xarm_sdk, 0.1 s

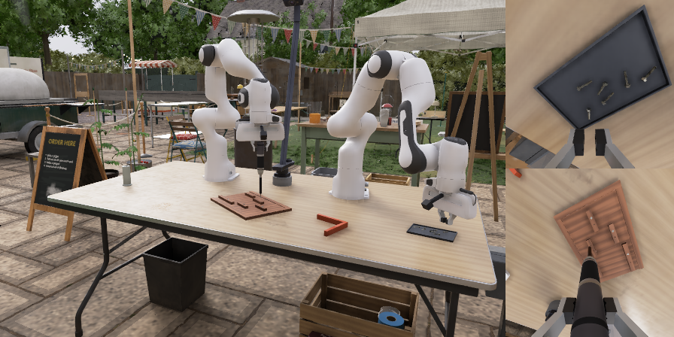R 371 50 248, 0 1 -100, 55 -84 -1, 30. L 372 770 50, 0 0 -100, -68 -73 0, 12. Camera 1811 738 511, -87 -44 -21, -45 89 0
right.set_servo_cartesian([370.8, 50.0, 248.1, -179.5, -0.3, 33.3])
right.set_gripper_position(316)
left.set_servo_cartesian([371.8, 770.2, 49.9, -179.9, 0.1, -43.0])
left.set_gripper_position(125)

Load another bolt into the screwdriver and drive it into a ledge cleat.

right.set_servo_cartesian([370.6, 46.1, 244.1, -179.5, -0.3, 33.2])
right.set_gripper_position(0)
left.set_servo_cartesian([371.9, 770.1, 49.9, -179.9, 0.1, -43.0])
